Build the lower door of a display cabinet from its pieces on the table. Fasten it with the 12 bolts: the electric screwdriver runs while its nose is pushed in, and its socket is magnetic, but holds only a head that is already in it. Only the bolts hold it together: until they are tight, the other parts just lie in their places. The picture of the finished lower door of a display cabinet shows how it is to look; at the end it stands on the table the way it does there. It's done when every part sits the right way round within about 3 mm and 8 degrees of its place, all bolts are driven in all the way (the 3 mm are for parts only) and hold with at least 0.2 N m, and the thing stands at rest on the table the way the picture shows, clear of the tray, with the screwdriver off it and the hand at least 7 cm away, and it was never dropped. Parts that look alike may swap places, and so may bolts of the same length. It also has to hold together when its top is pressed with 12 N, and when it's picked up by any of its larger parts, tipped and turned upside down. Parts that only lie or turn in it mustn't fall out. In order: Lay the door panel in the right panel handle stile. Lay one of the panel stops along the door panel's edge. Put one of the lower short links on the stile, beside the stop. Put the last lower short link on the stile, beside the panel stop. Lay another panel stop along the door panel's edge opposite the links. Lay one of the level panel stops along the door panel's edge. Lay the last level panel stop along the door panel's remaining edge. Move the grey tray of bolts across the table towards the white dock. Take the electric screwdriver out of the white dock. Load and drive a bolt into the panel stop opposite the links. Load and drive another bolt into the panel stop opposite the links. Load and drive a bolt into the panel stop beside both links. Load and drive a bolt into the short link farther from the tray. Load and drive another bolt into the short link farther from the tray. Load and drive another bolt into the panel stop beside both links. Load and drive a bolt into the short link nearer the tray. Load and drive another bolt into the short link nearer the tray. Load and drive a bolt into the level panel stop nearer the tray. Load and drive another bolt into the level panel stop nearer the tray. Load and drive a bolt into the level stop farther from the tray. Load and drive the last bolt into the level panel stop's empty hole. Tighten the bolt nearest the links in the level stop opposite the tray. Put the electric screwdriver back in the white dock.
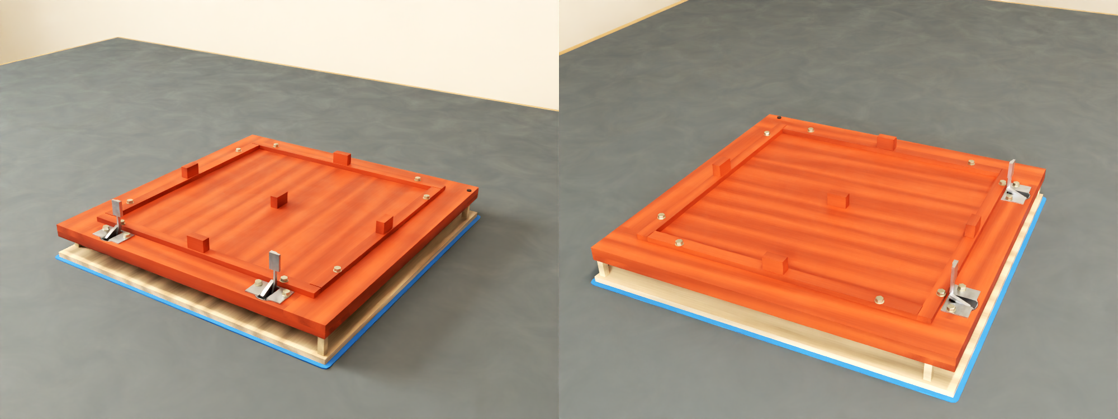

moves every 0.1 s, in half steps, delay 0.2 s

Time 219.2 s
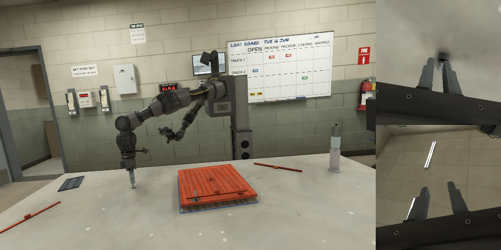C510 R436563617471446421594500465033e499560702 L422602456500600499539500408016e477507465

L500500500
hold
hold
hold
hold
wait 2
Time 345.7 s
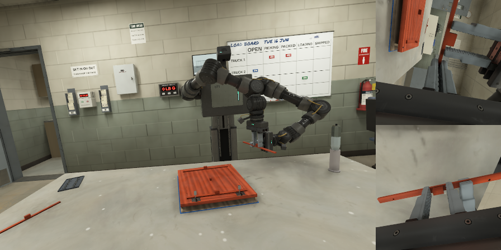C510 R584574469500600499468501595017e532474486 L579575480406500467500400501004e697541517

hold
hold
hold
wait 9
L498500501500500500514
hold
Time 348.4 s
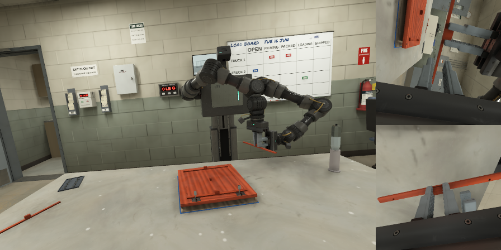C510 R584574469500600499468501595017e533474486 L588575484406500467500400500018e703538523

hold
hold
hold
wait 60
R491500495
R481502489500502500500
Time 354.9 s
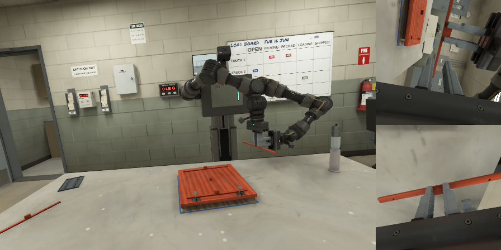C510 R584574469500600499468501595017e532474486 L592575485406500467500400501018e705536525

R466508481500506500500
R453512471500508500500
R438514458500512500500
R427516448500514500500
R418520444500514500500
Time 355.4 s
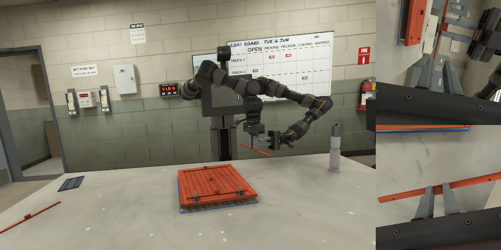C510 R577576464500600499472501596017e527475484 L592575485406500467500400501018e705536525

R414522445500514500500
R415522447500514500500
R421522449500514500500
R432526455500512500500
R444528462500510500500
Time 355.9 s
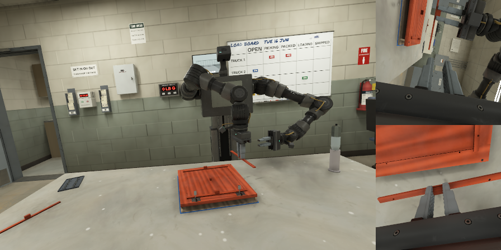C510 R556581450500600500484500599017e513479480 L592575485406500467500400500018e706536525

R460528472500508500500e475534494
R474526483
R485522492
R495516498498502501500 L500500500
hold
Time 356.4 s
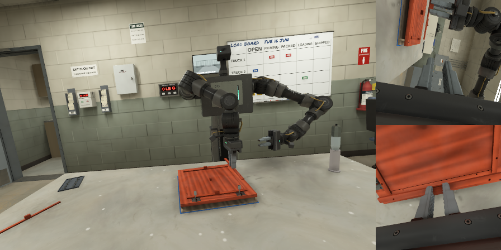C510 R544588443500600500491500600017e505486479 L592575485406500467500400501018e705536525

R501502502
hold
hold
hold
hold
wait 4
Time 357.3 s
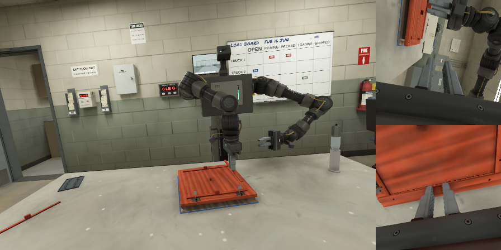C510 R544590443499600500492500600017e505488479 L592575485406500467500400501018e705536525

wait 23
R500500500
R503506501502498499500
R506514499
R509520500504500498500
R509522500
R507522501504500500500
R507518501
R504514500
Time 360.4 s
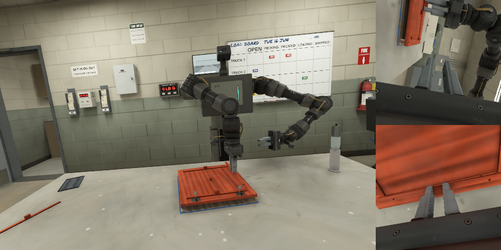C510 R546593443500600502492498600017e507491478 L592575485406500467500400500018e705536525

R502510499
R500508500
R499504498
hold
R501500497
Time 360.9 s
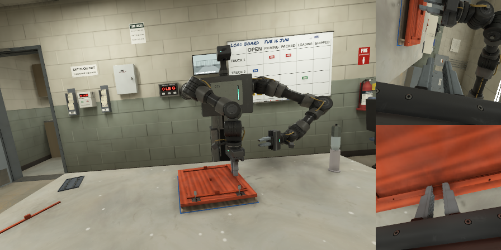C510 R547597443500600503491497600017e510494479 L592575485406500467500400501018e705536525

R501500497
hold
R499502498497500499500
hold
R499504498497500499500
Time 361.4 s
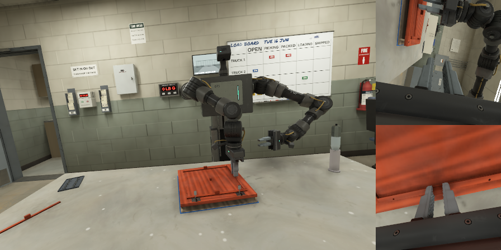C510 R547597442500600504491496600017e510495479 L592575485406500467500400501018e705536525

R499504498496500500500
R499504498
R499502498
hold
hold
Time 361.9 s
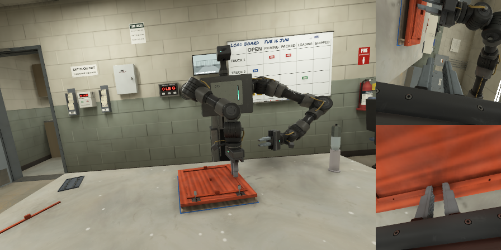C510 R547598442500600500491500600017e509495478 L592575485406500467500400501018e705536525

R500502500
R498502501
hold
hold
hold
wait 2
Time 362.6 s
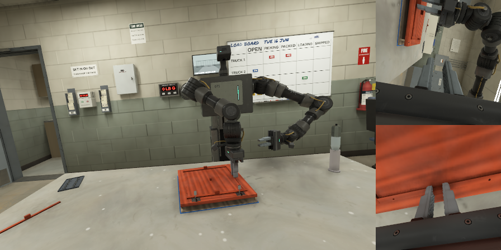C510 R546598442500600500491500600017e508495478 L592575485406500467500400501018e705536525

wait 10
R500500500500500500515
R500500500500500500511
hold
hold
hold
hold
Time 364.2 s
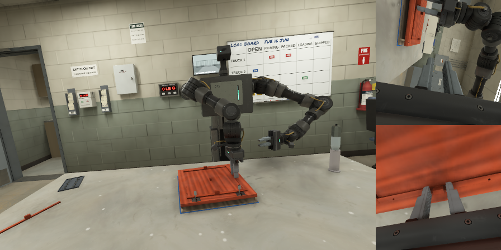C510 R546598442500600500491500600028e509495478 L592575485406500467500400501018e705536525

hold
R501494502
R501488502
R500476500
R500468500
R500458500
R501456502
R501464502
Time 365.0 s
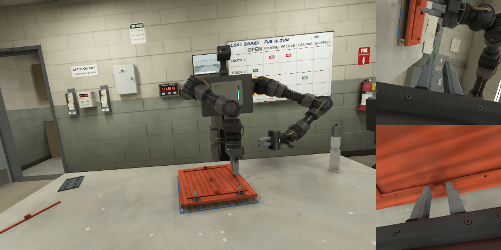C510 R547593442500600500491500600028e507490479 L592575485406500467500400501018e705536525

R498478501
R497490499500500500500
hold
hold
hold
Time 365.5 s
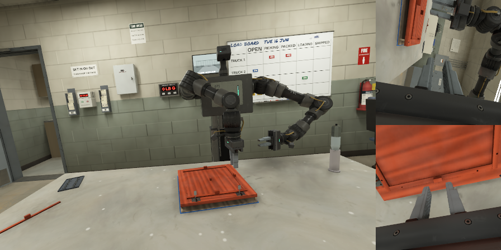C510 R547586442500600500491500600028e506486479 L592575485406500467500400501018e705536525

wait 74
L500500500502500499500
L500502500507500492500
L500506500515498484500
L500508500523498474500
L500512500530496461500
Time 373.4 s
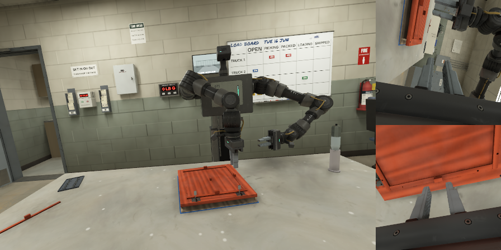C510 R547586442500600500491500600028e506486479 L592575485406504467497400497018e706535525

L503514501540494450500
L506516504548490442500
L508516503548486437500e465404412
L509516505546484434500
L511514504545482432500
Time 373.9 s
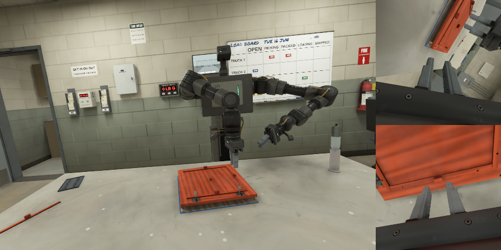C510 R547586442500600500491500600028e506486479 L593579486422556472457420459018e705516513

L514510502543478431500
L517510503540474430500
L518508505535474433500e314384411
L516504506529476440500
L513502505521480450500
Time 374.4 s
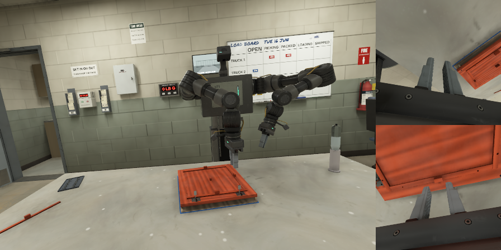C510 R547587442500600500491500600028e506486479 L596582486466593488437467430018e679491489

L510502506516486464500
L506500504509492478500
L504500503506496488500
hold
hold
